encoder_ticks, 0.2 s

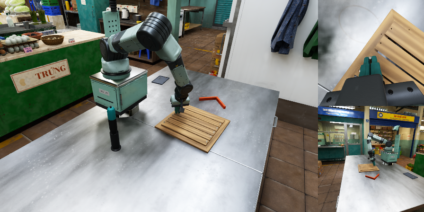R joints 24 64 41 122 -51 24 -80, 319 111 47, -23 30 -93, 74 67 3, 6. Camera 711 -725 649, -45 72 -53, 84 54 2
2316,2775,2512,3441,1471,2317,1133,6

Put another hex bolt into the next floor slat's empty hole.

2314,2778,2509,3440,1470,2314,1134,0
